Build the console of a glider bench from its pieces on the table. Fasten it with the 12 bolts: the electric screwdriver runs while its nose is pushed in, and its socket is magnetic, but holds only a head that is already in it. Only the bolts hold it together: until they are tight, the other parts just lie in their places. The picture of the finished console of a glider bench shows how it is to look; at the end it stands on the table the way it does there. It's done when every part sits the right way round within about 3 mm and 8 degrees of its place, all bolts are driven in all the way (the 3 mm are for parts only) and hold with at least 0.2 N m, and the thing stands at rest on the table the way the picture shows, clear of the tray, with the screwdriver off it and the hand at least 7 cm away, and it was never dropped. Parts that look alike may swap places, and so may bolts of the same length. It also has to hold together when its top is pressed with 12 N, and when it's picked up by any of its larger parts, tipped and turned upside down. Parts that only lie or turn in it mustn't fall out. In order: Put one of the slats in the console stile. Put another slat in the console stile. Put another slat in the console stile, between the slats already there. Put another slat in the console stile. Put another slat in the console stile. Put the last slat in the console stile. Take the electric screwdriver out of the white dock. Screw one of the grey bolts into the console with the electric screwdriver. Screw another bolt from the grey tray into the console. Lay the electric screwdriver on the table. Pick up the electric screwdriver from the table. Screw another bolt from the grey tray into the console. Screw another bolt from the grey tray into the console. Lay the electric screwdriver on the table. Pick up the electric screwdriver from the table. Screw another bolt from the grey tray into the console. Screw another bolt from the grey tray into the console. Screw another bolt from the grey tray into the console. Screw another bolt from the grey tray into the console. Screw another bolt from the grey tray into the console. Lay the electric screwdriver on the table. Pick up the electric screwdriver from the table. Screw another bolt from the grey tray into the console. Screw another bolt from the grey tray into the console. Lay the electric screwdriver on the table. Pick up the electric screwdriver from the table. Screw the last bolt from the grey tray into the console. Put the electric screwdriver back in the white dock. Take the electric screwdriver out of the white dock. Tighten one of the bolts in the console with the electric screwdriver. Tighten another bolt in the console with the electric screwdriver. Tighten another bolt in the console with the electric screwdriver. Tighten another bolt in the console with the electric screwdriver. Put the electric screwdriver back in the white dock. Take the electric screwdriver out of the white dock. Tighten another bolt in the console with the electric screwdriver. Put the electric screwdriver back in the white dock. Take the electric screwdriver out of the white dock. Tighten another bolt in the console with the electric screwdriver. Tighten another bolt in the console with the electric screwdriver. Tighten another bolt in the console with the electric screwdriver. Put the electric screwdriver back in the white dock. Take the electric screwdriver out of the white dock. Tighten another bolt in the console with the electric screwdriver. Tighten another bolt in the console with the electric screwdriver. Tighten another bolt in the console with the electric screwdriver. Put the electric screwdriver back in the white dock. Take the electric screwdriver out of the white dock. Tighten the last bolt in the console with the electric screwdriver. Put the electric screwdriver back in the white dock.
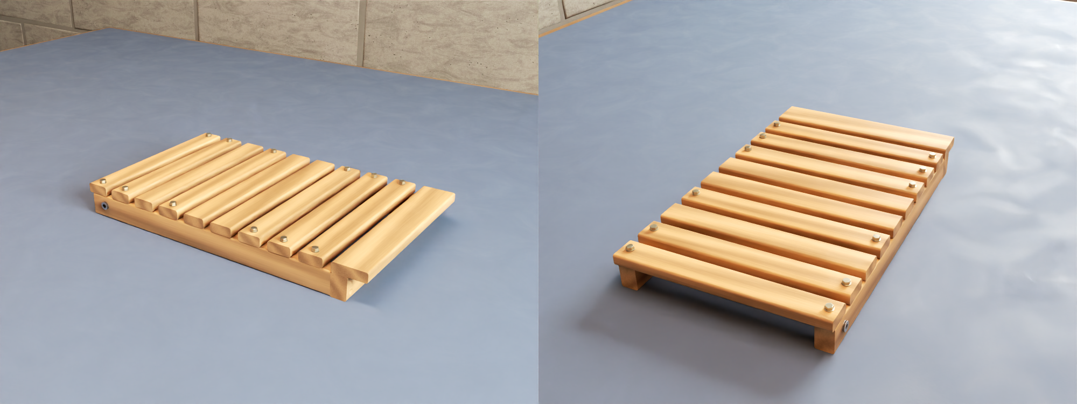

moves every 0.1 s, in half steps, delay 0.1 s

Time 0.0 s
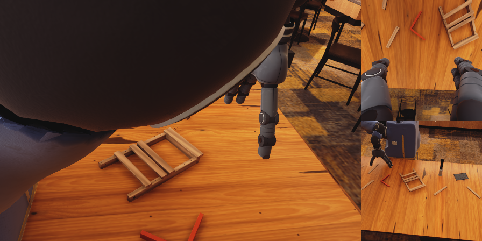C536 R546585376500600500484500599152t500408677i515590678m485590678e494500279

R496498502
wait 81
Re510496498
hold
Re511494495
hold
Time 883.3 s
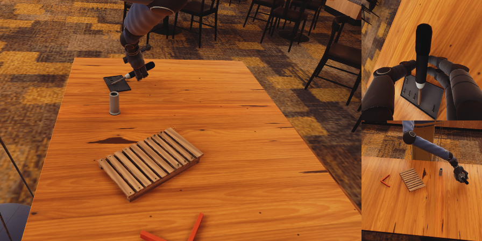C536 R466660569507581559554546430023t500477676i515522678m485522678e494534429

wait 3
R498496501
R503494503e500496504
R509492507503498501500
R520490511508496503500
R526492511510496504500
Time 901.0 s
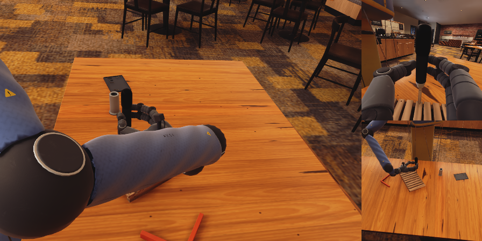C536 R474631436428500570570500572023t500477676i515522678m485522678e466564309

R483496490
R486496493m500482494
R494496501
R504496509
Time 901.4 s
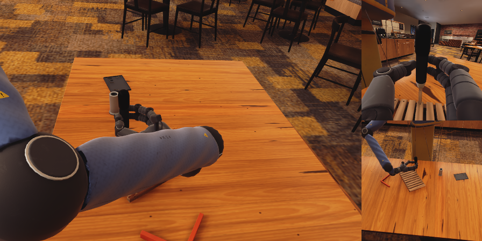C536 R472631434429500570570500571023t500477676i515522678m485522678e464564307

R510496513
R507496510m500483494
R497496503
R487496495
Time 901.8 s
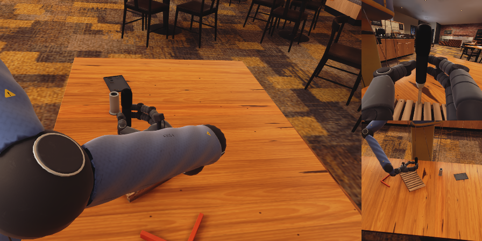C536 R474631436428500570570500572023t500477676i515522678m485522678e466564309

R483496490
R486496493
R496496500
R504496509
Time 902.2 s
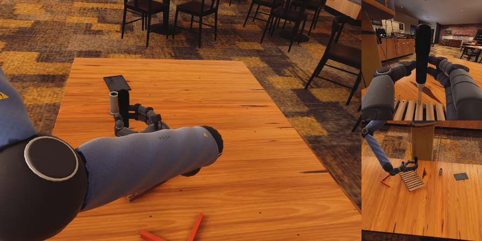C536 R472631435429500570570500571023t500477676i515522678m485522678e464564307

R508496514
R505496511
R499496503
R489496494
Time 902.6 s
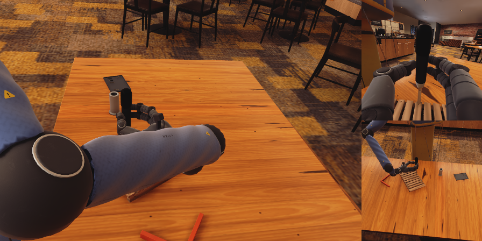C536 R474631436428500570570500572023t500477676i515522678m485522678e465565309

R483496490
R486494493
R493496499
R502498504
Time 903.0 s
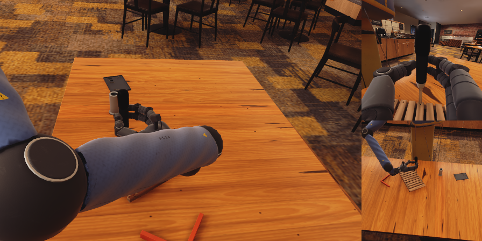C536 R472631435429500570570500571023t500477676i515522678m485523678e464564307

R506498504
hold
hold
R496496502
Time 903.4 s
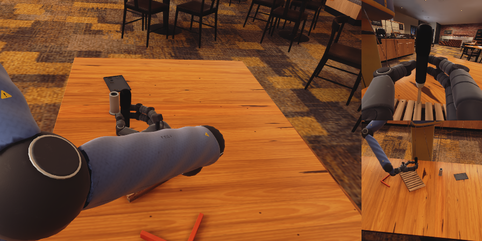C536 R473631435429500570570500571023t500477676i515522678m485522678e465564308

hold
Re477552518
hold
R494502501
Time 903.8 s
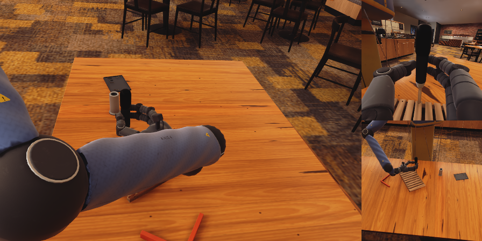C536 R473631435429501570570500571023t500477676i515522678m485522678e462569309

R496508502e515492511
hold
R496504500
hold
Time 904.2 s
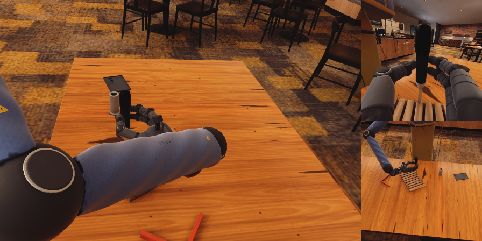C536 R473632435429500570570500571023t500477676i515522678m485522678e462570310

hold
hold
hold
hold
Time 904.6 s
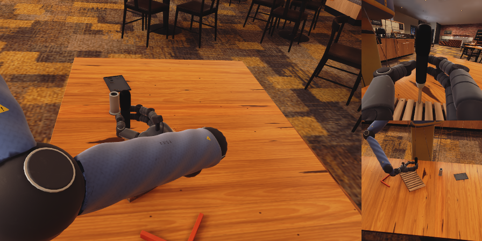C536 R473632435429500570570500571023t500477676i515522678m485522678e462570310

hold
hold
hold
hold
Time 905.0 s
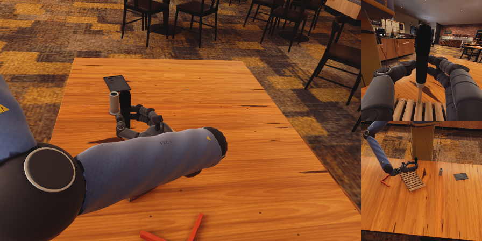C536 R473632435428500570570500572023t500477676i515522678m485522678e462570310

hold
hold
hold
hold
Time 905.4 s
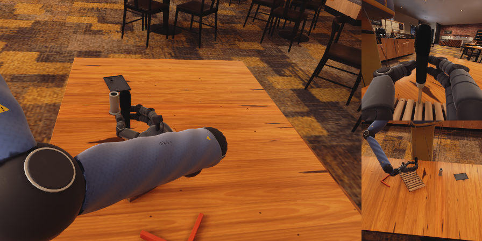C536 R473632435428500570570500572023t500477676i515522678m485522678e462570310

hold
hold
hold
hold
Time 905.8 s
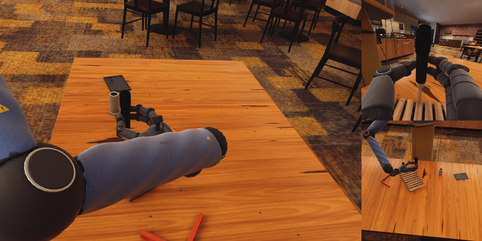C536 R473632435428500570570500572023t500477676i515522678m485522678e462570310

R496498502m500482494e507490501
R496494502
R496494502e508484499
R496494500
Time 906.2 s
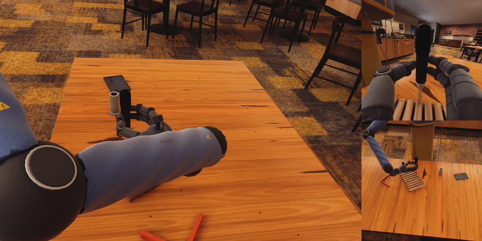C536 R473632435428500570570500572023t500477676i515522678m485522678e463568309

R496496500
hold
Rm500482493
hold
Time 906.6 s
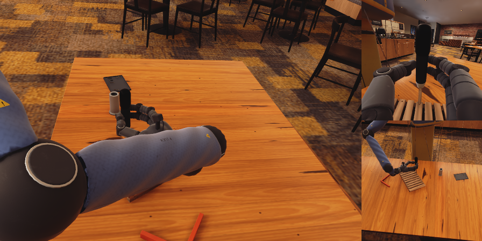C536 R473631435429500570570500571023t500477676i515522678m485522678e463567309

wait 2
R499498503
R506496504
R506496504
hold
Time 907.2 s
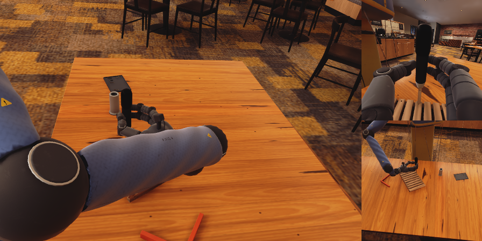C536 R474631436429500570570500571023t500477676i515522678m485522678e464567310

R492496497
R483496490
R483496490
R489496494i500482494
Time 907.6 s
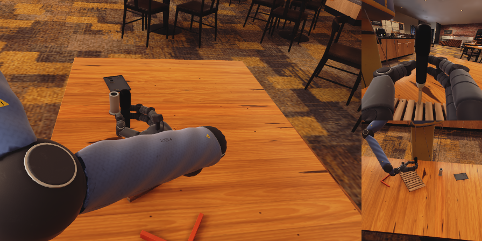C536 R473631434429500570570500571023t500477676i515522677m485522678e463567309

R500496504
R509496516
R509496516
R503496507
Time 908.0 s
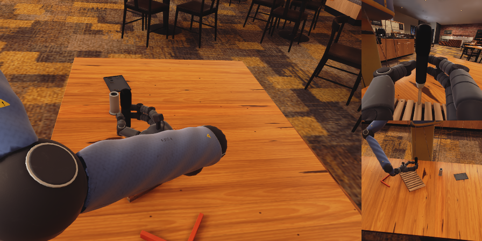C536 R474631436429500570570500571023t500477676i515522678m485522678e463567309

R492496497
R482496488
R482496488
hold
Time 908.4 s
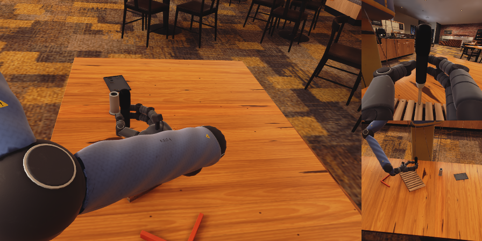C536 R472631434429500570570500571023t500477676i515522678m485522678e462567308

R501496506
R509496516
R509496516
hold
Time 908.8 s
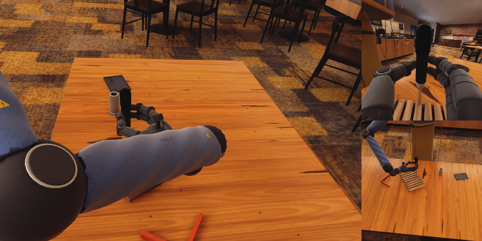C536 R474631436429500570570500571023t500477676i515522678m485522678e463568309

R492496497
R482496488
R482496488
hold
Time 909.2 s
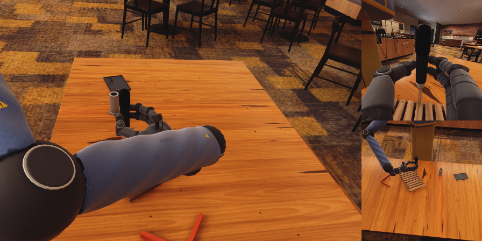C536 R472631435429500570570500571023t500477676i515522678m485522678e463568309

R501496506
R509496516
R509496516i500482493
hold
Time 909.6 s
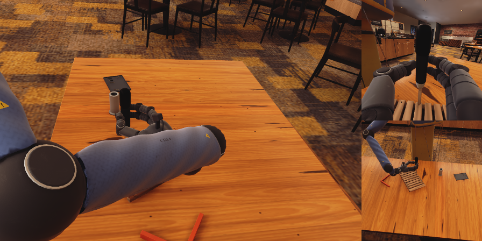C536 R473631437429500570570500571023t500477676i515522678m485522678e463568309

R492496497
R482496488
R482496488
hold
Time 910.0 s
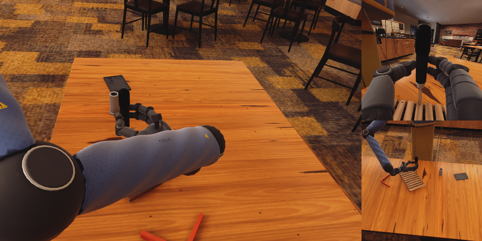C536 R472631435429500570570500571023t500477676i515522678m485522678e463568309

R499496503
R507496506
R507496506
hold
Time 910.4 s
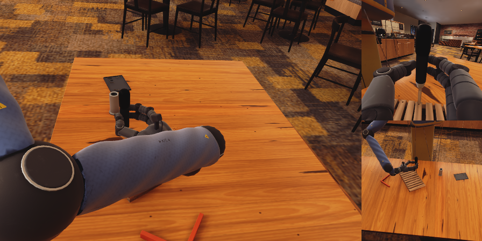C536 R473631436429500570570500571023t500477676i515522678m485522678e463568309

hold
hold
hold
Re476550521
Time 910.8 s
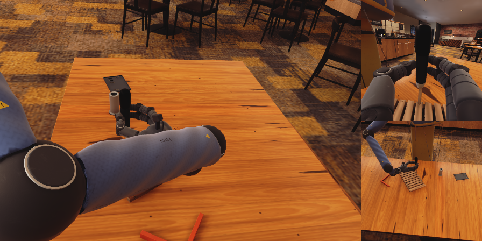C536 R473631435429500570570500571023t500477676i515522678m485522678e463568309

hold
R494500501
R498504501e515490509
R496506502
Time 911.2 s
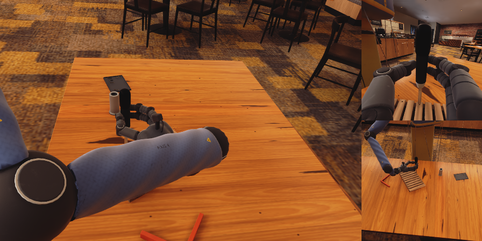C536 R473631436429500570570500571023t500477676i515522678m485522678e459574311

R497506499e515486505
R496506500
hold
hold
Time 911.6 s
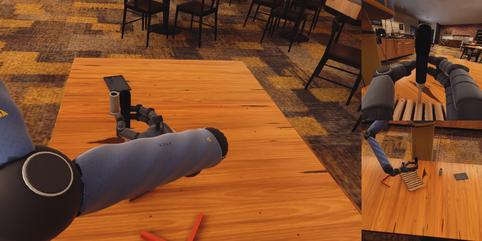C536 R473632436428500570570500572023t500477676i515522678m485522678e461572311

hold
hold
hold
hold
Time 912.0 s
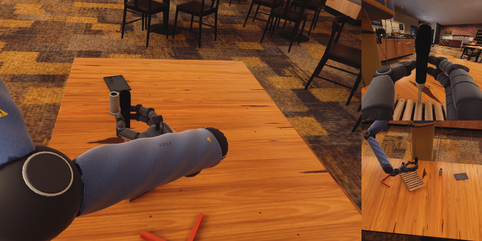C536 R473632436428500570570500572023t500477676i515522678m485522678e461572311

hold
hold
hold
hold
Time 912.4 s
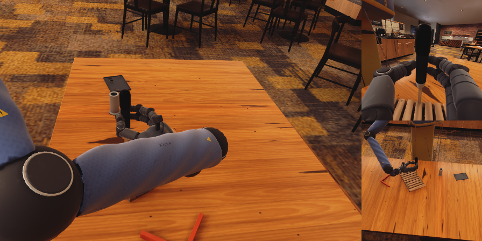C536 R473632436428500570570500572023t500477676i515522678m485522678e461572311

hold
hold
hold
hold
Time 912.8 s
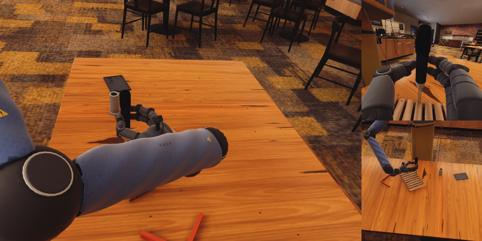C536 R473632436428500570570500572023t500477676i515522678m485522678e461572311

hold
hold
hold
hold
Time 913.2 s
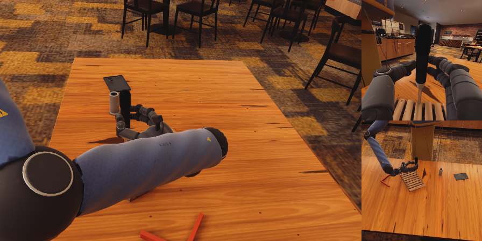C536 R473632436428500570570500572023t500477676i515522678m485522678e461572311

R496500500e507490501
R496496500
Re510484498
R496498502
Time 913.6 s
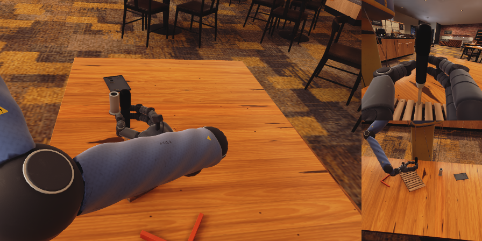C536 R473632435428500570570500572023t500477676i515522678m485522678e462570310

R496494502e510484498
hold
hold
R496498500
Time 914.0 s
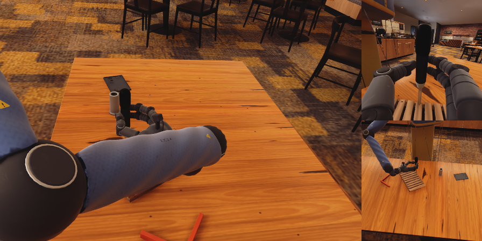C536 R473631436428500570570500572023t500477676i515522678m485522678e463568309

hold
hold
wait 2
R498494501e509488501
R498488501
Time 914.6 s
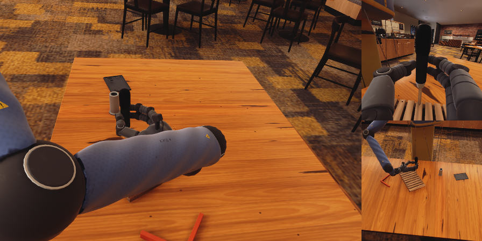C536 R473631435428500570570500572023t500477676i515522678m485522678e463568309

R496472502e509476490
R499460503
R520466500
R538478503499500498500
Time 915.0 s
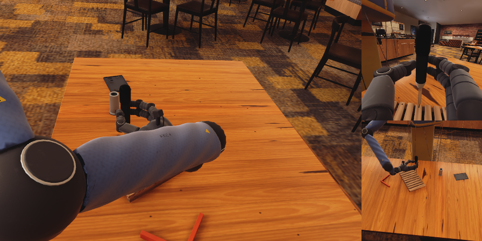C536 R473627436428500570570500572023t500477676i515522678m485522678e464564306

R544488505e537474530
R534494503e537468526
R516496502
R501494502499500498500
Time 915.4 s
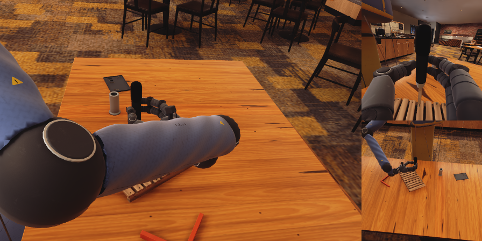C536 R483625436428501570570500572023t500477676i515522678m485522678e470559311

hold
R496496500
hold
hold
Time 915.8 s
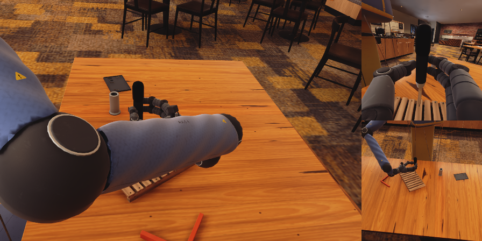C536 R483624436428502570570500572023t500477676i515522678m485522678e470559311

hold
hold
hold
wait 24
R487496501
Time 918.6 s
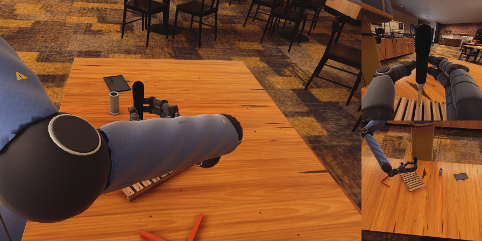C536 R483625436428502570570500572023t500477676i515522678m485522678e470559311

R474500500500502500500
R463502500
R454502500
R457504501
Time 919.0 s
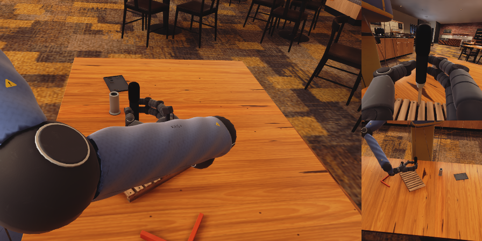C536 R479625436429502570570500571023t500477676i515522678m485522678e467560308

R472508501
R485508500
hold
hold
